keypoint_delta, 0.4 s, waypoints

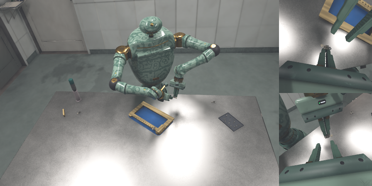R 99 1146 1216, 52 69 50, 75 -8 -66, 33. L 151 1180 1258, -20 93 -29, -87 -4 49, 4. Base. Camera 1282, -7 66 74, 99 11 0

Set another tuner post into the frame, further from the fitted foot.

R510511513503496503505492506 L489499509499496492486492489 B500500500
